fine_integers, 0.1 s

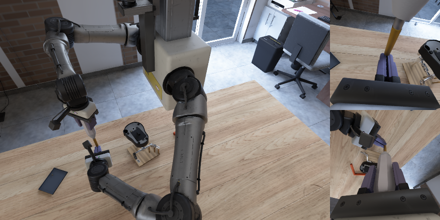R 401 123 1119, -1 -1 -100, 70 -72 0, 34. L 402 139 943, -8 -91 -40, -100 8 0, 2. Base. Camera 337 664 1701, -29 -61 -73, -91 41 2
40109,12327,111856,29042,11828,-144,3381,40153,13867,94315,14335,-15572,9354,188,0,0,0

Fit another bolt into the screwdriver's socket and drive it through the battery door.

40138,12342,111916,29049,11832,-104,12,40161,13768,94114,14320,-15563,9365,284,-14,0,0
